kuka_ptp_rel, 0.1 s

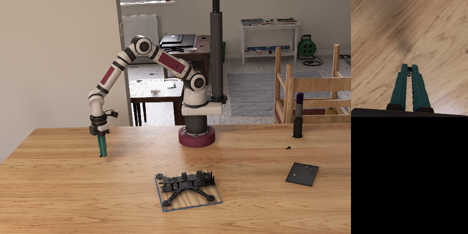R joints 60 45 93 -13 49 -29, 223 -386 52, 0 -1 -100, 69 72 0, 8. Camera 1703 94 830, -92 -10 -38, -9 99 -6

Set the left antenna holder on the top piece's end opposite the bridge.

PTP_REL {A1 -2.09, A2 -1.00, A3 0.44, A4 -0.33, A5 0.74, A6 2.40}
GRIP(0.0)
